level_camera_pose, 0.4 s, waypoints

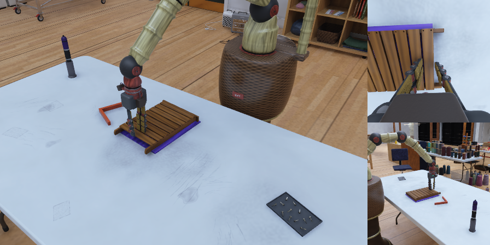R -191 769 1043, -1 100 0, -65 0 -76, 35. Base. Camera 828, 0 58 82, 100 0 0
R452692511499600500435500424035 B500500500

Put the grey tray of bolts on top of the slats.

R452686511
